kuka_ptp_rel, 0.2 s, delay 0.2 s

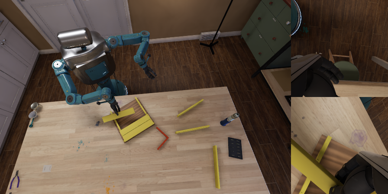R joints 86 10 -68 81 54 -92 -97, 632 -36 108, 80 -15 -59, -51 35 -78, 6, tips 15 34 124, 21 54 126, 4 56 125. L joints 61 79 -48 130 54 -85 -110, 512 417 140, 86 36 -36, 34 12 93, 44, tips 15 -17 125, 21 -76 125, 4 -76 126. Torso joints 190. Base. Camera 1116 6 1157, -41 20 -89, 54 84 -6

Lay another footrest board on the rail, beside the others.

R: PTP_REL {A1 1.81, A2 -4.95, A3 -3.65, A4 -8.52, A5 -2.14, A6 5.32, A7 -6.33}
R: GRIP(0.0)
L: PTP_REL {A1 0.05, A2 0.01, A3 0.04, A4 0.02, A5 0.05, A6 -0.05, A7 -0.02}
L: GRIP(44.5)
